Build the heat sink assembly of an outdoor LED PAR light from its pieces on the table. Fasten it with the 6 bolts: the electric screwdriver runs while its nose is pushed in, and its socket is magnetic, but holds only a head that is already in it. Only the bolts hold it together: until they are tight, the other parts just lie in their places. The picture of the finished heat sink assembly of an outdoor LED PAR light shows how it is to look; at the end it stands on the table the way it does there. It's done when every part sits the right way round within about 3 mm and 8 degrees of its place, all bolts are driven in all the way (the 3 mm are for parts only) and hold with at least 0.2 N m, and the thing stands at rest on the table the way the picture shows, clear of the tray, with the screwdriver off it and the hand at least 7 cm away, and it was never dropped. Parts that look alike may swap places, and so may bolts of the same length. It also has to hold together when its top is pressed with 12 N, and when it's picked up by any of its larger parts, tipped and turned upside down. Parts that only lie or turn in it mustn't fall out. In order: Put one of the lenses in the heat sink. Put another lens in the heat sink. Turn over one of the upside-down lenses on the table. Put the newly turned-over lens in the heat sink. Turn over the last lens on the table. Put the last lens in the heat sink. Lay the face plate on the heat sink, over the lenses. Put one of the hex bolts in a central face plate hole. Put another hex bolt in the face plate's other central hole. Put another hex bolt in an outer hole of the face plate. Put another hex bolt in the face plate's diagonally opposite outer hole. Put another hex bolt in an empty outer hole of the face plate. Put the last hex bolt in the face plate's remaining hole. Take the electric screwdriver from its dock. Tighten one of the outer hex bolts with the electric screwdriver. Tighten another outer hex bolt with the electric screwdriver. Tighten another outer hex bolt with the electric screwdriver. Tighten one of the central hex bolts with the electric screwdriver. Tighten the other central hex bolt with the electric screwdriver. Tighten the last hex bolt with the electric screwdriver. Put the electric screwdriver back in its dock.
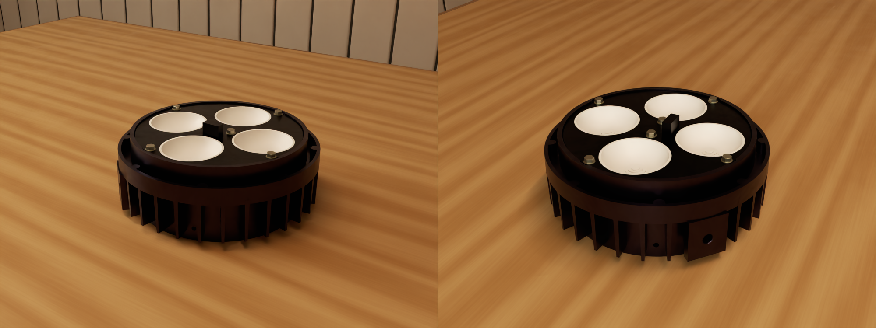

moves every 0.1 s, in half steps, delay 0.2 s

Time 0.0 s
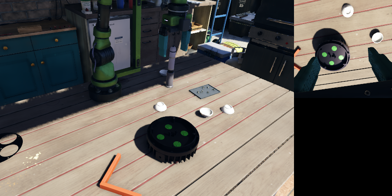C534 R528571429500600501580500560094e464520472

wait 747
R500500500500500500476
R504500491500498500500
R510500478500496500500
R518502459500492500500
R526502445500490500500
R533506431500488500500
R537510418500484500500
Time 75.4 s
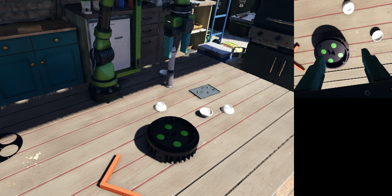C534 R532572423500600501577500564070e471522467

R541512412500482500500
R543514409498482499500
R543524409498482499500
R542538410500484500500
R537554418498486499500
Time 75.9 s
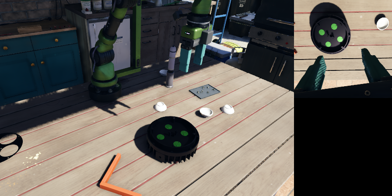C534 R544576397500600501565500576070e489536448

R532570432498486499500
R523582448498490499500
R515594467500494500500
R508598481501496498500
R502598487
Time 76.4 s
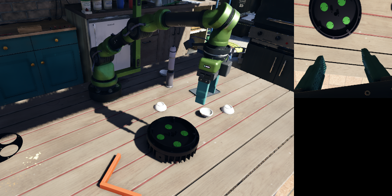C534 R551596380499600501556500583070e498554434

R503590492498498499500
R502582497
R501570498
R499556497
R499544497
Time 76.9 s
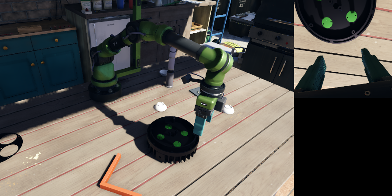C534 R552619378500600501555499584070e497555432

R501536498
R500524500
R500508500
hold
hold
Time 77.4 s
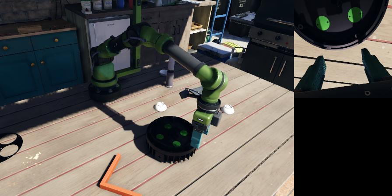C534 R552629378500600501555499584070e498557431

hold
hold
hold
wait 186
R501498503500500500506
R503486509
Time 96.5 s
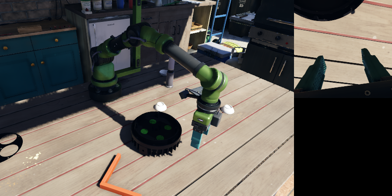C534 R552628378500600501555499584070e498557431

R506478523
R510482546
R515488566502500501500
R520490584502500504500
R520494594502500504500
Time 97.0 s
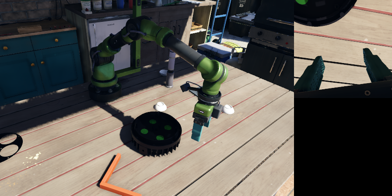C534 R554624388500600501555499584076e497550437

R520498601502500504500
R519500603
R517500602503500502500
R519500600505500503500
R519502600504500505500
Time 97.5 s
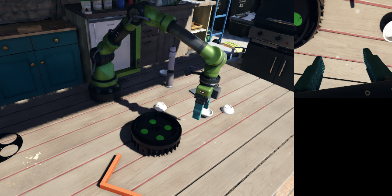C534 R559624415497600503555500584076e497541450

R517504602502500504500
R516504603502500504500
R518504605502500504500
R518504605502500504500
R521502604503500502500
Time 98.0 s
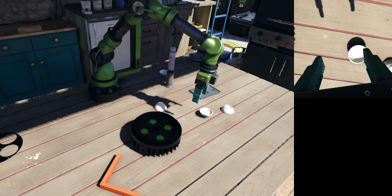C534 R564625447492600505555500584076e499538461

R525502605505500503500
R528504604504500505500
R527506601502500504500
R526508600503500502500
R521506604503500502500
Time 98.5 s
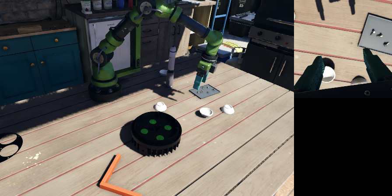C534 R571626473489599507555500584076e505540471

R515506605502500504500
R506506604502500504500
R496506604503498502500
R485506604503498502500e506506526
R474504601503500502500e503504517
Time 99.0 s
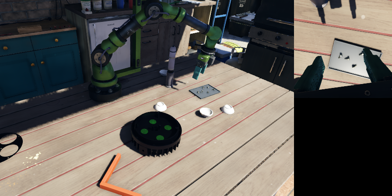C534 R573627505485598509554500584076e510544482

R460506597502500504500e500500507
R448508593502500504500e495496504
R437508581503500502500
R430508571503500502500e484484501
R423508559502500504500
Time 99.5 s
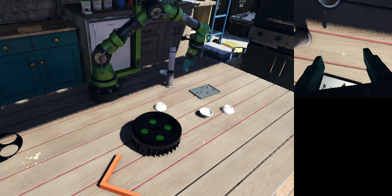C534 R559629530482598511554500584076e509543485

R422508543502500504500
R425510531503500502500
R434514518
R444516510501500503500
R457516507501500503500
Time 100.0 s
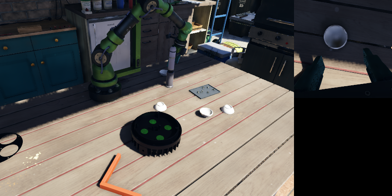C534 R539633539480597513555500584076e502537486

R473520504
R487518501
R496510499
hold
hold
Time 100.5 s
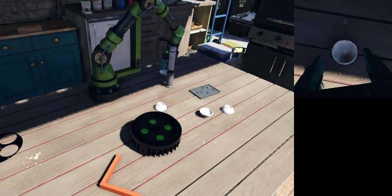C534 R534637540480597513555500584076e501536486

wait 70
R502500501499502497500
R501500503497508493500e497496498
R498502503492514490500
R499504502489518485500e486490510
R499506504485522483500e487492513
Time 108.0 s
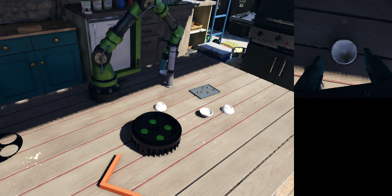C534 R534637540483598512558500581076e500535486

R499514504485524483500e492496519
R499526504486520485500e502504521
R499538502491512492500e518516512
R500542500
R500534500e523518499
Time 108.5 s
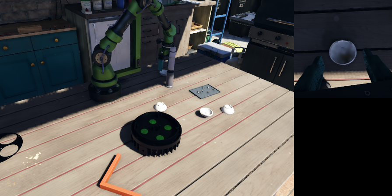C534 R533643541499600501573500569076e500536491

R498522499
hold
hold
hold
hold
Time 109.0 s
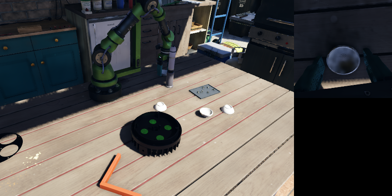C534 R533648541499600501573500568076e503539491

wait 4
R502500501498500499493
hold
R500500500
R498500499500500500493
hold
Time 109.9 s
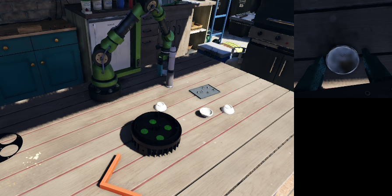C534 R533648541500600500573500568069e503539491

R500500500500500500493
hold
R500500500500500500493
hold
hold
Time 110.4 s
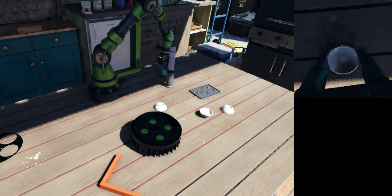C534 R533648541500600500573500568059e503539491

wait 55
R502492501e502502489
R503478502e502500480
R517470500500498500500e508504474
R543470498499494502500e520516475
R567474495499492502500
R583476489499490502500
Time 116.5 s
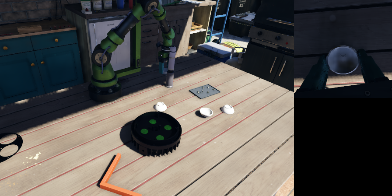C534 R536643541500600500572500569059e506540486

R591480480499488502500
R595484468500486500500
R593486452498484499500
R587486436497484501500
R574484424497482501500
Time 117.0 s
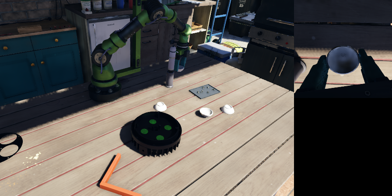C534 R563637533498600499562502578059e513548484

R560486413497482501500
R547486406499484502500
R536486401499484502500
R523486399497482501500
R511484399497482501500
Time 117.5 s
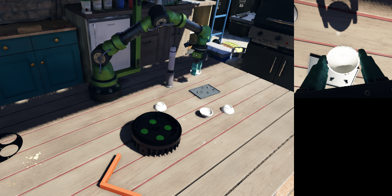C534 R579633509497600497549504587059e516552475

R501486396497482501500
R491488397497482501500
R481486397497482501500e467480446
R473486399497484501500
R467488400497484501500
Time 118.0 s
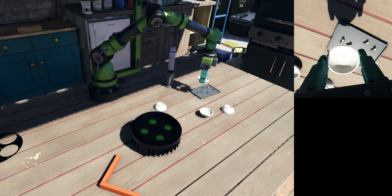C534 R579629483498600495534506594059e509547461

R460488402497482501500
R454488408497482501500
R447486415496482502500
R441486416496482502500
R437486418497482501500
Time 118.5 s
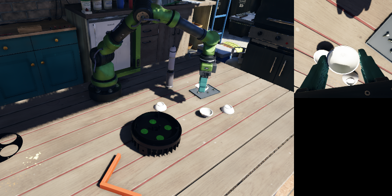C534 R568626456499600492518508598059e495539451

R435488419497482501500e438476477
R433488418497482501500
R433488418499480502500
R433488420497480501500
R434488423497480501500
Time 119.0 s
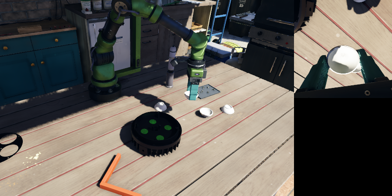C534 R550622433501599490500510599059e478532446

R439490426496480502500
R446494434497482501500
R453496438497484501500
R460500446497486501500
R467506456497488501500
